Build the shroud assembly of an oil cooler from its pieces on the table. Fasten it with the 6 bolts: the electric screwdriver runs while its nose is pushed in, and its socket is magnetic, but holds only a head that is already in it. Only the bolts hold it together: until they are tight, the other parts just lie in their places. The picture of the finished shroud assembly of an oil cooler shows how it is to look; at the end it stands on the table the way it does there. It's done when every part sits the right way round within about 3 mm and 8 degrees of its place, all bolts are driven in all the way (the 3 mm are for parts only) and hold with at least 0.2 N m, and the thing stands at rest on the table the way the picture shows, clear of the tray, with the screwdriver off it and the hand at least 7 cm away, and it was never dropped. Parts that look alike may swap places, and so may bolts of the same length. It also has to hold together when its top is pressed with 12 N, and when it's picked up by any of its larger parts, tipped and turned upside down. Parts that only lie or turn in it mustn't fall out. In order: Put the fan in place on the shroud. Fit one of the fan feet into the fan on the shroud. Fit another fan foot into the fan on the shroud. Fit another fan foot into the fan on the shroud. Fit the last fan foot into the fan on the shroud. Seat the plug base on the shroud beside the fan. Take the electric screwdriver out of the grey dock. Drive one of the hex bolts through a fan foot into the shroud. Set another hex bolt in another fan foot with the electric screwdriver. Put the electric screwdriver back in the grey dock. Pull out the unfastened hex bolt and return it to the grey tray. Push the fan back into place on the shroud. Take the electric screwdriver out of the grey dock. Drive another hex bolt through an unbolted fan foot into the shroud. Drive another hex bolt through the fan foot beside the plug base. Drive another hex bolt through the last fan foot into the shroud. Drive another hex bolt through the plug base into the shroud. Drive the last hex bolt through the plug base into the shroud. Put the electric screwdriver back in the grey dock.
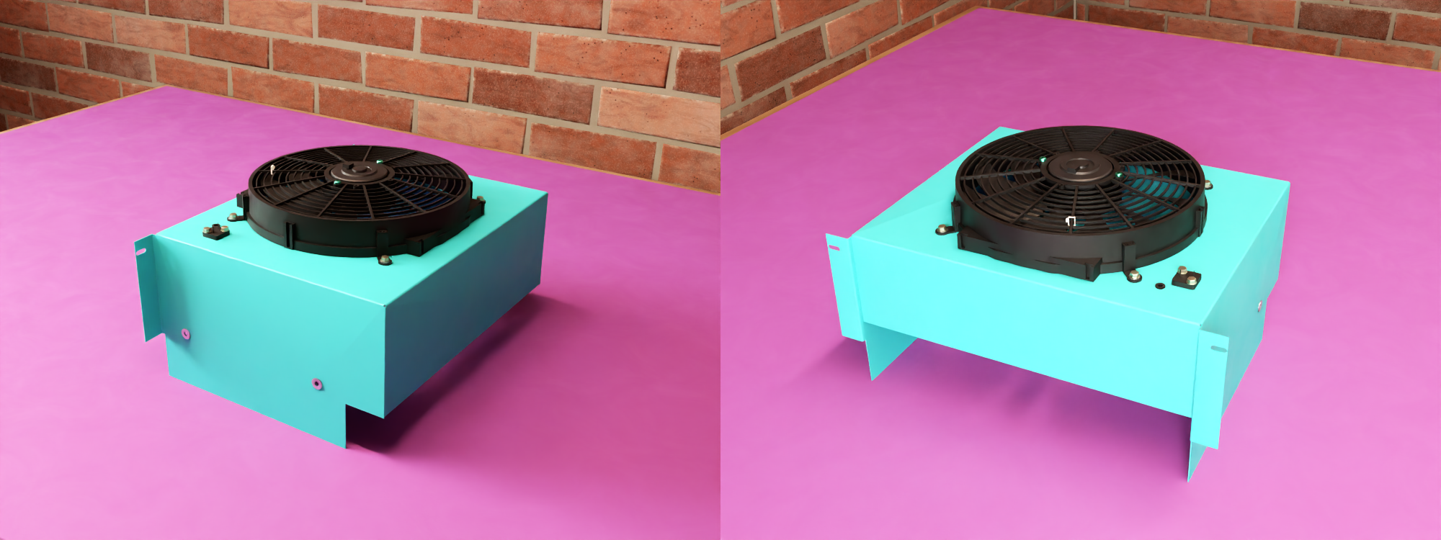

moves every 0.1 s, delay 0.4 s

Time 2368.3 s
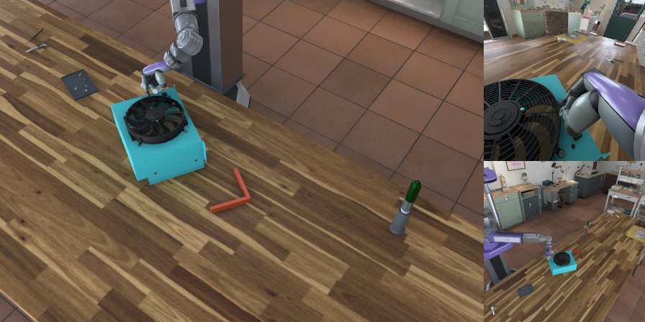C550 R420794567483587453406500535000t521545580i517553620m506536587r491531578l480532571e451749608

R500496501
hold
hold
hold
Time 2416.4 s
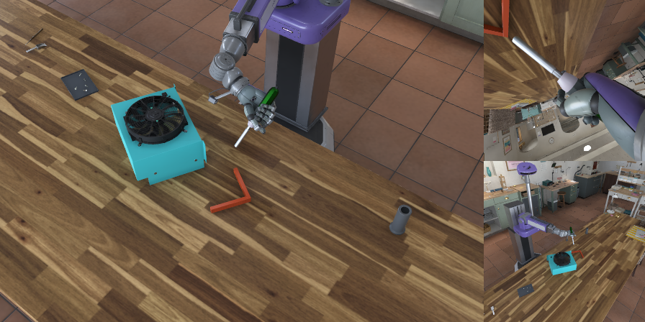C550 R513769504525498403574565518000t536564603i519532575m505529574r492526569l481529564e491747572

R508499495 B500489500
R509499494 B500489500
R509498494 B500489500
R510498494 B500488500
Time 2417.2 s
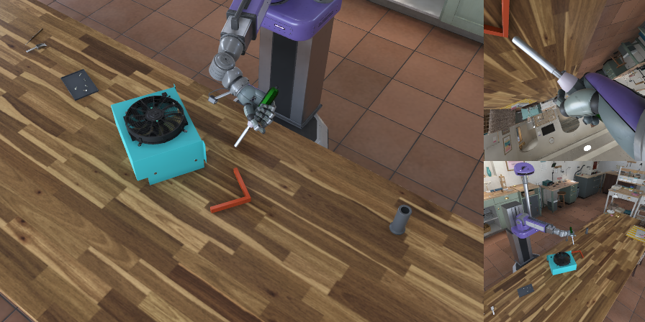C550 R513769504525498403574565518000t536564603i519532575m505529574r492526569l481529564e489747572

R511499493 B500486500
R511498493 B500486500
R512498492 B500485500
R512498493 B500485500
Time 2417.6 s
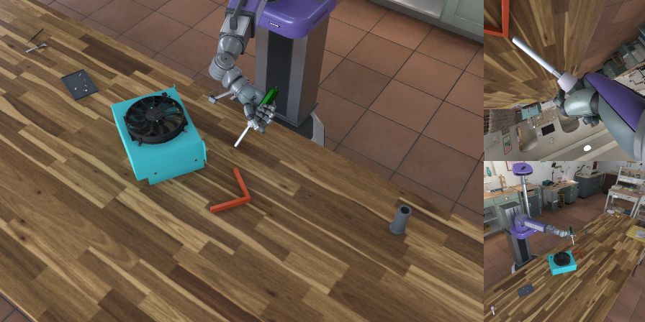C550 R513769504525498403574565518000t536564603i519532575m505529574r492526569l481529564e488747573

R512498493 B500485500
R513499492 B500484500
R513499492 B500484500
R513498492 B500484500
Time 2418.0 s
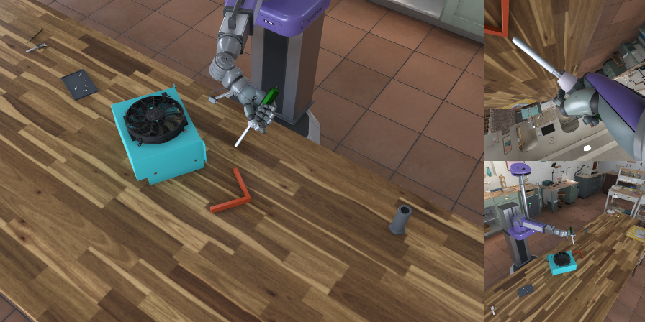C550 R513769504525498403574565518000t536564603i519532575m505529574r492526569l481529564e487747573

R514498491 B500483500
R513498491 B500483500
R513498491 B500483500
R514498491 B500483500
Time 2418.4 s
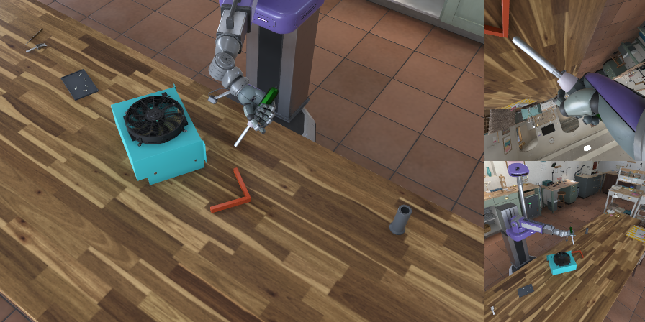C550 R513769504525498403574565518000t536564603i519532575m505529574r492526569l481529564e486747573

R514498492 B500483500
R514498492 B500482500
R514498491 B500482500
R514498491 B501483500
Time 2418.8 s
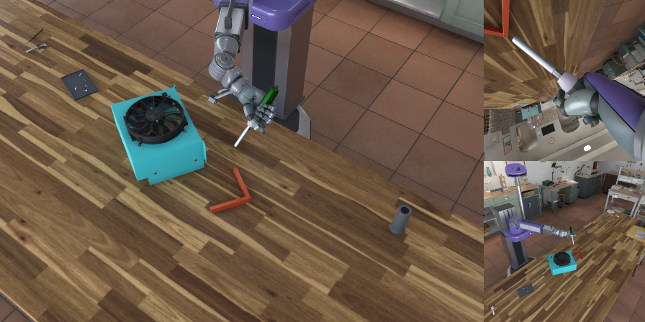C550 R513769504525498403574565518000t536564603i519532575m505529574r492526569l481529564e485747574

R515499491 B501483500
R514499490 B500482500
R514498491 B500482500
R514497492 B500483500
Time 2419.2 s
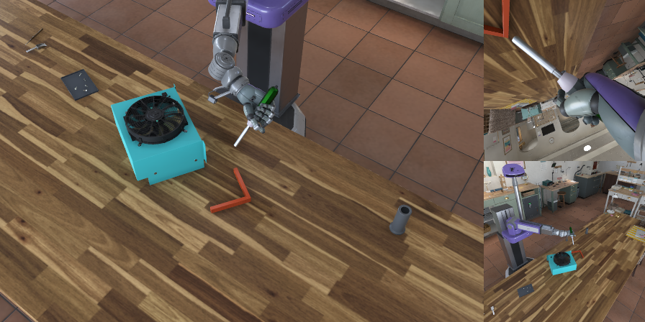C550 R512769505525498403574565518000t536564603i519532575m505529574r492526569l481529564e484747574

R514499491 B500483500
R514499490 B500482500
R514498491 B500482500
R514497491 B500482500
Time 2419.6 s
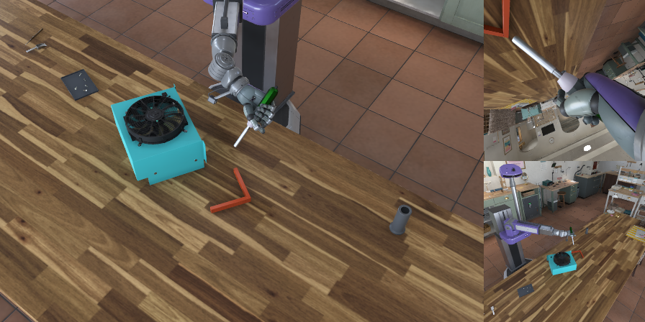C550 R512769505525498403574565518000t536564603i519532575m505529574r492526569l481529564e483747574

R514498491 B500483500
R514498491 B500483500
R514499491 B500483500
R513498492 B500483500
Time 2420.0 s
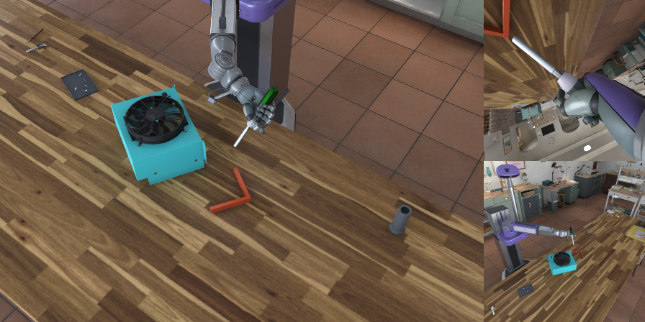C550 R512769504525498403574565518000t536564603i519532575m505529574r492526569l481529564e481747574

R513498492 B500483500
R514498492 B500483500
R513498492 B500484500
R513498492 B500484500
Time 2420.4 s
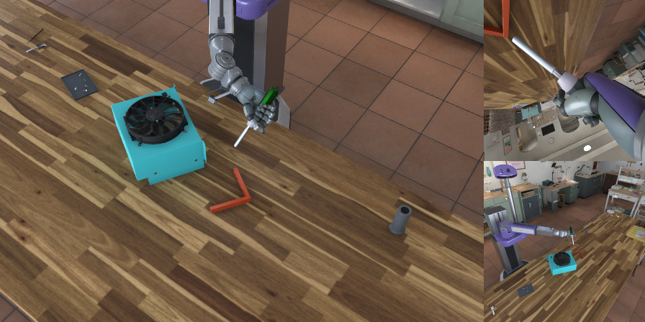C550 R512769504525498403574565518000t536564603i519532575m505529574r492526569l481529564e480747574

R513499491 B500484500
R512498492 B500485500
R512498492 B500485500
R512498493 B500485500
